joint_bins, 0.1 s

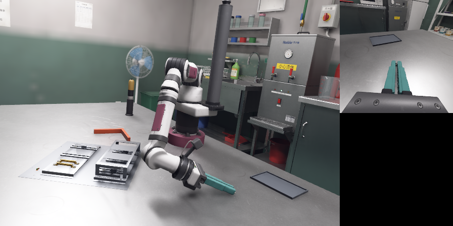R joints -41 77 73 32 97 -1, 153 413 14, -82 44 -37, 48 88 -1, 5. Camera 711 862 376, -57 -79 -22, -82 56 10

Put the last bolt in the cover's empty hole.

128 127 129 128 128 128 0
